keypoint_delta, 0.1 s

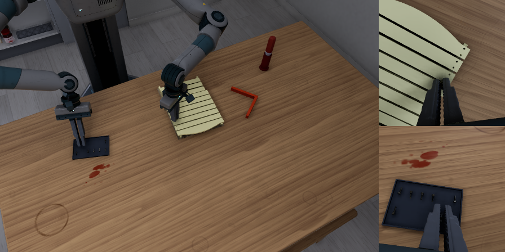R -423 1102 673, 8 87 -49, -99 0 -16, 8. L -43 1085 792, 0 100 0, -54 0 -84, 6. Base. Camera 1133, 2 82 57, 100 -2 0

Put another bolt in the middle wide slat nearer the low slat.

R500500500505500501496500499 L500501500492500487508500513 B500500500
